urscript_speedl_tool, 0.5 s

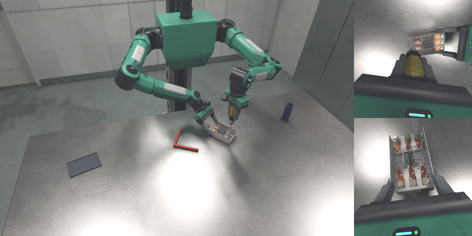R 196 916 976, 57 68 -46, -63 0 -77, 79. L 262 748 891, 0 100 0, -51 0 86, 33. Base. Camera 943, 0 65 76, 100 1 0

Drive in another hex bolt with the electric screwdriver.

speedl(in_tool([0.000, 0.000, 0.000, 0.00, 0.00, 0.00]), a=5) # right
rq_move(96) # right
speedl(in_tool([-0.039, 0.015, -0.026, 0.00, 0.00, 0.00]), a=5) # left
rq_move(255) # left
set_base([0.000, 0.000, 0.000])
